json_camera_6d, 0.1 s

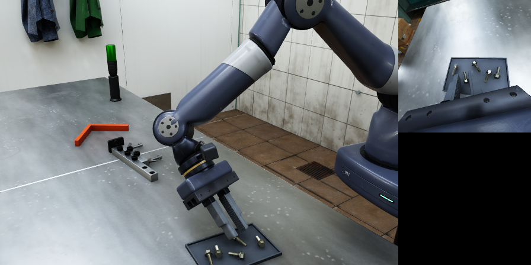R 68 178 675, 53 82 -21, -70 28 -66, 21. Base. Camera 1218, 0 -92 -39
{"arm": {"position": [0.068, 0.178, 0.675], "rotation": [0.485, -0.494, -0.722, -0.697, 0.281, -0.660], "gripper": 0.021}, "base": [0.000, 0.000, 0.000]}

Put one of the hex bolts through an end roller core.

{"arm": {"position": [0.068, 0.183, 0.677], "rotation": [0.486, -0.493, -0.722, -0.697, 0.280, -0.660], "gripper": 0.021}, "base": [0.000, 0.000, 0.000]}
